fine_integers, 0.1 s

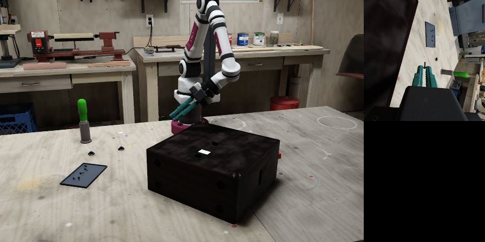R 298 -142 184, -13 -76 -63, -44 -53 73, 6. Camera 1333 -389 553, -91 24 -34, 26 97 0
29815,-14224,18351,21785,-5793,923,597

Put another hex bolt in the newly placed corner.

28840,-12492,18244,21456,-2000,-28,4
